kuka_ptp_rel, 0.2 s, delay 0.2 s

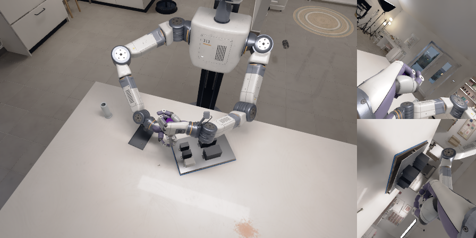R joints 82 42 -119 85 -144 -36 131, 623 -75 870, 81 57 -14, -58 81 -9, 0, tips 18 40 106, 19 53 107, 6 44 67, -10 41 59, -21 40 54. L joints 49 4 -33 74 109 -49 16, 589 -137 1094, -49 -87 2, -86 47 -19, 0, tips 36 -65 102, 20 -36 71, 6 -34 71, -9 -29 69, -21 -28 68. Torso joints 650. Base. Camera 1045 81 1784, -54 -16 -83, -30 95 2

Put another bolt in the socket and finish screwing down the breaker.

R: PTP_REL {A1 0.29, A2 -0.06, A3 -0.04, A4 0.10, A5 0.04, A6 0.14, A7 0.20}
